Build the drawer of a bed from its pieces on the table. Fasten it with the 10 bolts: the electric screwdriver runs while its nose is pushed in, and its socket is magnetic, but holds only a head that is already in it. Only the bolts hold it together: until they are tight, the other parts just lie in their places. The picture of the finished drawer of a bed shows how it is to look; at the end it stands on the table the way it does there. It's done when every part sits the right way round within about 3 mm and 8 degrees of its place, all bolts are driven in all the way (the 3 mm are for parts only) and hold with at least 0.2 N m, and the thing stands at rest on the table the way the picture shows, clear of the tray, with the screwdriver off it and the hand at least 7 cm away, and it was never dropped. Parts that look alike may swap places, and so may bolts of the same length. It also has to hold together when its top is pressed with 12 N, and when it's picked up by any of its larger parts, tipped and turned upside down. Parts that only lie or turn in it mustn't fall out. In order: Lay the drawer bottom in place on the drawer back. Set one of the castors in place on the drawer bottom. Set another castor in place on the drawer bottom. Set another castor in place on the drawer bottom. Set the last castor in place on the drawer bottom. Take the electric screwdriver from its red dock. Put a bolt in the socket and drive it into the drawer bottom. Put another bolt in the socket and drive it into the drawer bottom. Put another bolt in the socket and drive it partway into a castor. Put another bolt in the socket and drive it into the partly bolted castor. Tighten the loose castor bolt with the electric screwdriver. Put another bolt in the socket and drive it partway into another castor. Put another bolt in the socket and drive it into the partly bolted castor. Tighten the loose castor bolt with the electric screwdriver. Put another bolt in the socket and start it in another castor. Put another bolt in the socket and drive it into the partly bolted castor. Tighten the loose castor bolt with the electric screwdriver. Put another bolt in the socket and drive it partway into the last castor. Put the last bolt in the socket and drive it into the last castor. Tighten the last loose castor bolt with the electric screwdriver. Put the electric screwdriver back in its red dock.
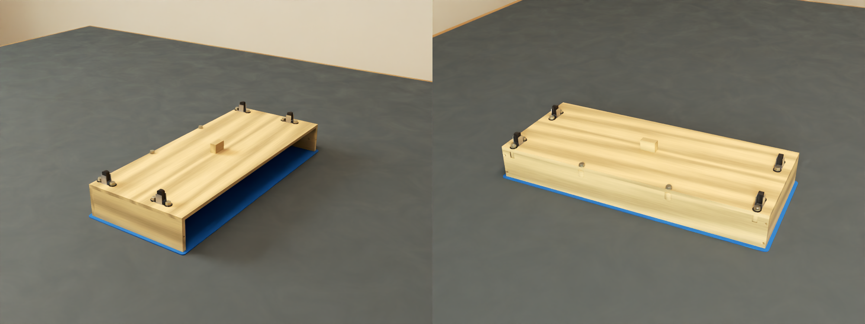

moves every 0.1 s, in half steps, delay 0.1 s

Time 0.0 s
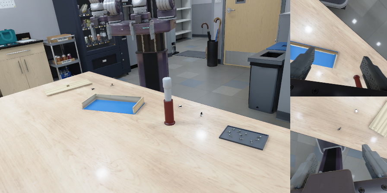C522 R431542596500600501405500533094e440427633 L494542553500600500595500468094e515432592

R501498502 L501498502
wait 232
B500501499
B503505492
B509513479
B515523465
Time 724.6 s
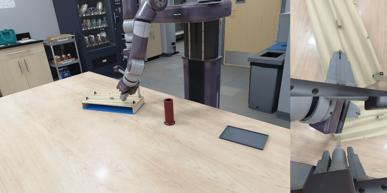C522 R482580514499600498408500538036e489455534 L461606505461581544574499567002e510497493

hold
hold
hold
hold
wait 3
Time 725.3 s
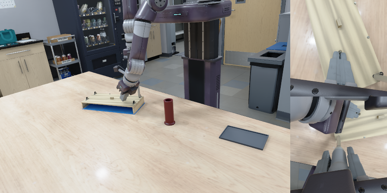C522 R482580515499600498408500538036e489455534 L461606505461581544574499567002e510497493

hold
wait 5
R501500503
R503508504
R505512504
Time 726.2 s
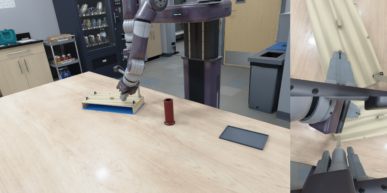C522 R482580515499600498407500538036e489455534 L461606505461581544574499567002e510497493

hold
hold
hold
R503504504
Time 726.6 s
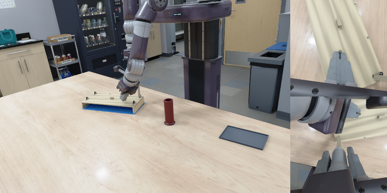C522 R482581515499600497408500538036e489456534 L461606505461581544574499567002e510497493

hold
hold
R502504505
hold
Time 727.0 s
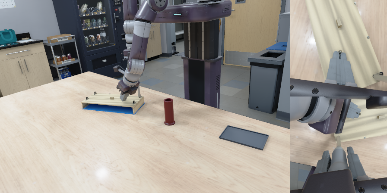C522 R482580515499600497407500538036e489456534 L461606505461581544574499567002e510497493

hold
hold
hold
hold
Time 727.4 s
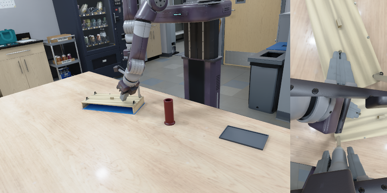C522 R482580515499600497407500538036e489456534 L461606505461581544574499567002e510497493

hold
hold
hold
hold
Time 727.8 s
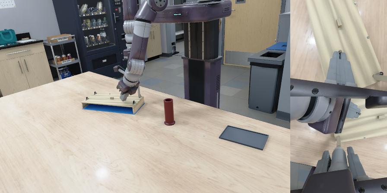C522 R482581515499600497407500538036e489456534 L461606505461581544574499567002e510497493

R502504505
hold
hold
hold
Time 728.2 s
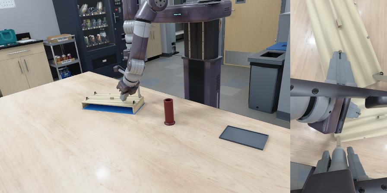C522 R482581515499600497407500538036e489456534 L461606505461581544574499567002e510497493

hold
hold
R503500504
hold
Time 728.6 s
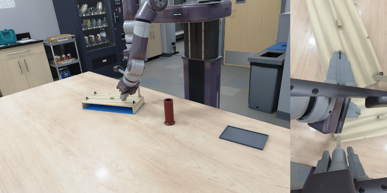C522 R482581515499600497407500538036e489456534 L461606505461581544574499567002e510497493

hold
hold
hold
hold
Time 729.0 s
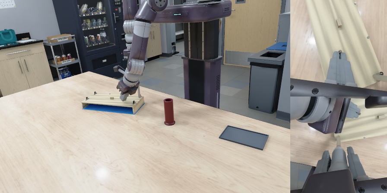C522 R482580515499600497408500538035e489456534 L461606505461581544574499567002e510497493

hold
hold
hold
hold
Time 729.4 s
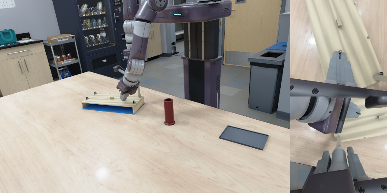C522 R482580515499600497408500538035e489456534 L461606505461581544574499567002e510497493

hold
hold
L502504501
L503512499
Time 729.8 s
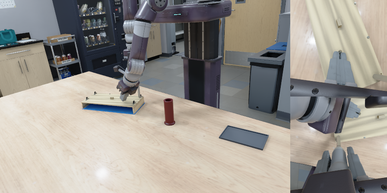C522 R482580515499600497408500538035e489456534 L461606505461581544574499567002e510497493

R503500504 L503512499
R501498503 L502508501
hold
R504496502
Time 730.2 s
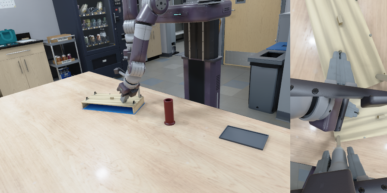C522 R482580515499600497407500538035e489455534 L461608505461580544574499567002e511499493

R502490501
R502480501
R500474500
R499476502
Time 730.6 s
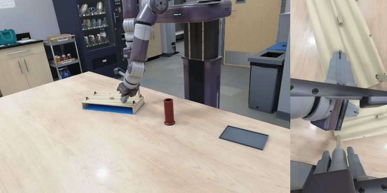C522 R482578515499600498407500538036e489454534 L461608505461581544574499567002e511499493

R499484502
R500492500
R502496501
hold
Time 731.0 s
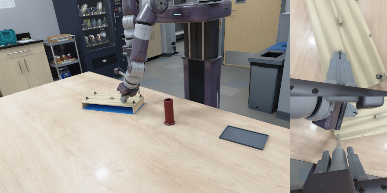C522 R481575515499600498408500538035e489451535 L461608505461581544574499567002e511499493

hold
hold
hold
hold
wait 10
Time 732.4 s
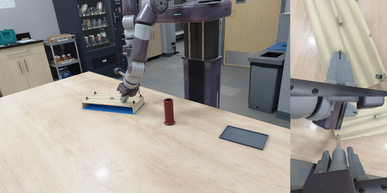C522 R482575515499600498407500538035e489451535 L461608505461581544574499567002e511499493

hold
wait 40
R500494500500502500500
R494488493501502498500
R489480486502504496500 L504498502
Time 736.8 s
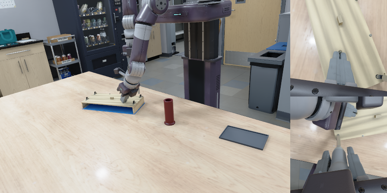C522 R481575514499600498408500539036e489451535 L461608505461581544574499567002e511499493

R482470483501508489500
R475462484497510483500 L502492501
R469464490494514480500 L504484497
R468468494491518476500 L511476492
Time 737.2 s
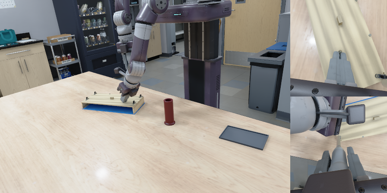C522 R477569510509600497411509544036e485448538 L462608505461580544574499567002e511499493

R470474499488520474500 L522472482
R471478504483520474500 L536468466
R472484509483520474500 L552466451502500501500
R473488511483520474500 L564466448
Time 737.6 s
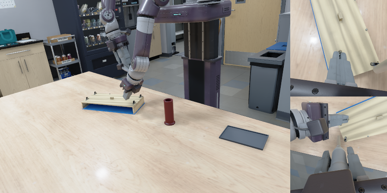C522 R470564510527595484422531555036e475447545 L467601499460580544574500567002e513492489

R476488513482520476500 L570466455504502502500
R481488513482520478500 L564466468505502504500
R481486511480518482500 L549470485505500504500
R485486508479516484500 L531476499505500503500
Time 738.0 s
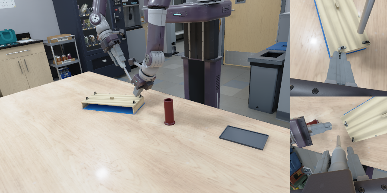C522 R464562512539586466439552560036e466450553 L481594490458578546574500567002e521484479

R494490504481514489500 L511484510504502502500
R501498498487510494500 L497492516
R507508490493506497500 L492496516
R513514486494504499500 L494498513
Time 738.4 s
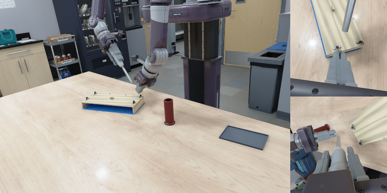C522 R463561512542578453448563558036e462453559 L483592492457577548575500567002e523481478

R514512489 L497498505
R510508493
hold
hold
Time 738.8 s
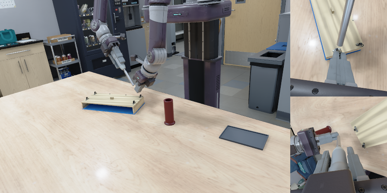C522 R465564509541577451449564557036e463456557 L482592493457577548575500567002e522481479

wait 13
R504498502
hold
R505500503
R508500502
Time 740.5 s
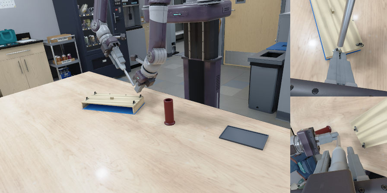C522 R465564510541577451449564557036e463456557 L482592493457577548575500567002e522481479

R509502500
R506502501
R504502500
hold
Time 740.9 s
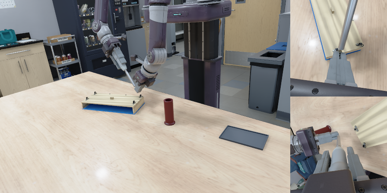C522 R466565509541577451449564557036e463457557 L482592493457577548575500567002e522481479

R502500501
R502500501
hold
R504498500
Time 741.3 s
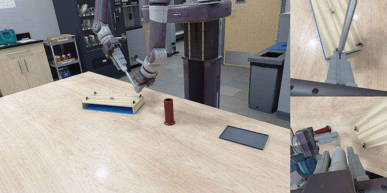C522 R466566509541577451449564557036e464458556 L482592493457577548575500567002e522481479

R504498500
R501496503
L502496501
hold
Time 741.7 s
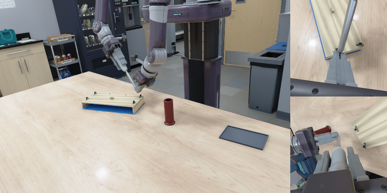C522 R467566509541577451449564557036e464458556 L482592493457577548575500567002e522481479

R502498501
hold
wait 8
R504496502
R504494500503506495500
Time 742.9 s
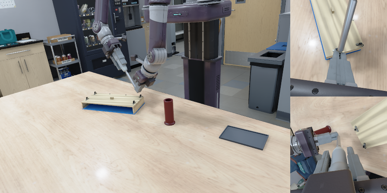C522 R467566509541577451449564557036e464458556 L482591492457577548575500567002e522481478

R504498500516530481500
R504502502527552466500
R501502503531562462500
R502502505530556463500
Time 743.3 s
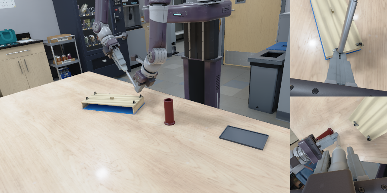C522 R467566509541576450479561576036e463457555 L482591492458577548575500567002e522481478

R500498504519532478500
R501496503504504497500
R502496501484472519500 L502498501
R503496499471448533500
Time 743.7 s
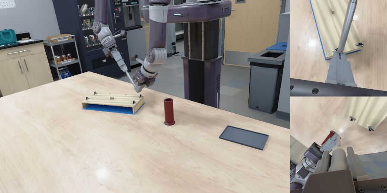C522 R467566509541576450498555583036e462457555 L482591493457577548575500567001e522481479

R503494499468438540500
R503494499467436542500
R503494499468438540500
R504494500468438540500
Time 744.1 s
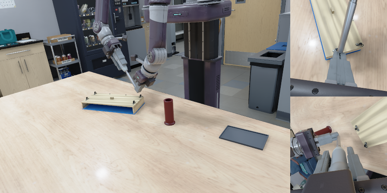C522 R467566508541577451446564555036e464458556 L482591493457577548575500567001e522481478

R504494500466436539500
R504494500470442535500
R504496502482466520500
hold
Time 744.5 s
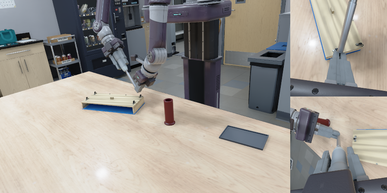C522 R468565508541577451415552510036e466458557 L482591493457577548575500567001e522481478

hold
hold
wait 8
R502496501
R501494503
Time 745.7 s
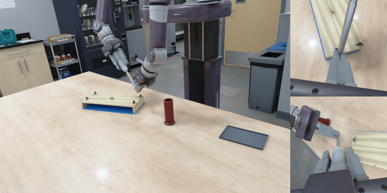C522 R468565508541577451414551508036e467459558 L482591493457577548575500567001e522481478

hold
R501496503
hold
hold
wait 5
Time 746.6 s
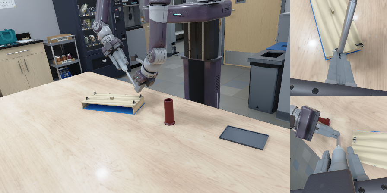C522 R467565508541577451415551508036e466459558 L482591493457577548575500567001e522481478

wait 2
L501500503500500500514
L501500503500500500508
hold
L502498501
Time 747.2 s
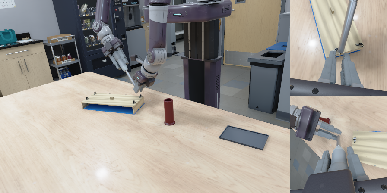C522 R468565508541577451415551508036e466459558 L482592493457577548575500567008e522481479

hold
R498494504 L506498496
R495488506 L511496490
R493484510 L516494485
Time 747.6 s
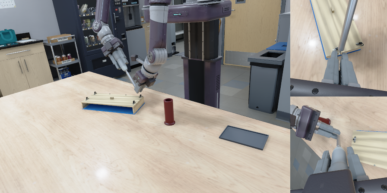C522 R467564508541576451415551508036e466458558 L483592492457577548575500567008e522481478

R494482513 L517494482
R497486512504502500500 L509500486498500499500
R499496511509506500500 L494506493
R504502511515508501500 L478514496496500498500
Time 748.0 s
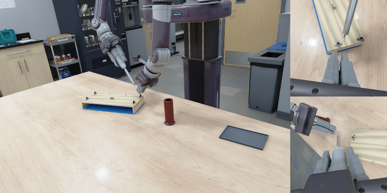C522 R466562511541578452415551511036e466456559 L485591488458577548575500567008e525481476

R509502513523508502500 L466522493495500496500
R514502513525506507500 L460526490495500496500
R518500508525504512500 L460524490495498497500
R522500506525502516500 L468518492495498497500
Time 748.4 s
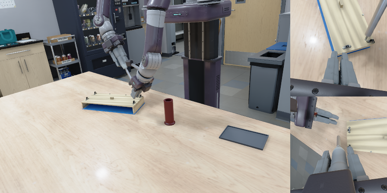C522 R468563513535586464414545523036e468452557 L477597486460579546575499566008e521486478

R522498506524500520500 L482510496
R522498504521498521500 L492504498
R524500505519498520500
R525506507520500523500
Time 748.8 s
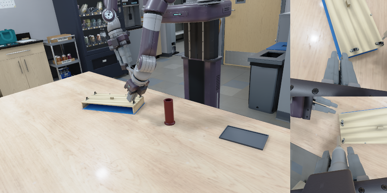C522 R472564514521596480408527530036e476446550 L473599485461581544574500567008e519490479

R524510511519500525500
R524514516517504521500
R524522520514508518500
R524528520509508513500
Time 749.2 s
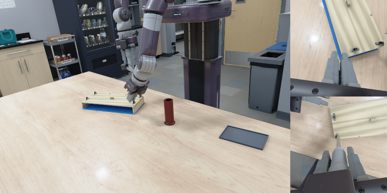C522 R477567517504600494406506535036e483443541 L473599485460581544574500567008e519490479

R521530516506508507500
R514524513
R509514509502502501500
R505504504
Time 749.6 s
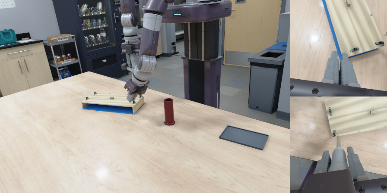C522 R480573519499600498408500539036e486447534 L473599485460581544574500567008e519490479

hold
R501498503
hold
hold
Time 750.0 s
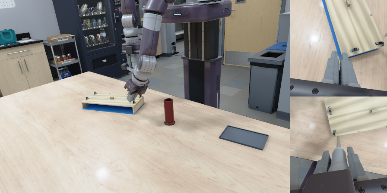C522 R481574520499600498408500539036e486448533 L473599485460581544574500567008e519490479

hold
hold
hold
hold
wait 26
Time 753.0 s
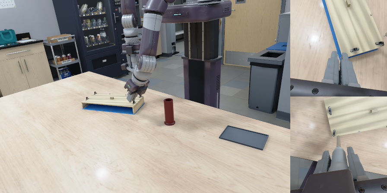C522 R481574520499600498408500539036e486448533 L473599485460581544574500567008e519490479

hold
hold
R504496502
R506496501
R510496498
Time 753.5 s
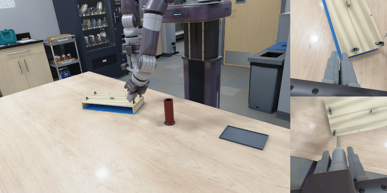C522 R481574520499600498408500539036e486448533 L473599485460581544574500567008e519490479

R512498497
R515500496
R516504494
R511506494
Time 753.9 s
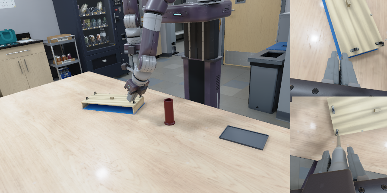C522 R484574518499600498408500539036e488448532 L473599485460581544574500567008e519490479

R508508497
R504508500
R502506501
R501502503
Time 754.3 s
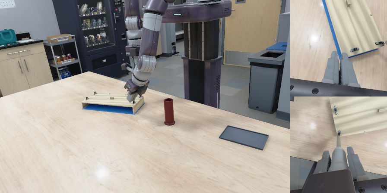C522 R485577517499600498408500539036e490450531 L473599485460581544574500567008e519490479

hold
hold
hold
hold
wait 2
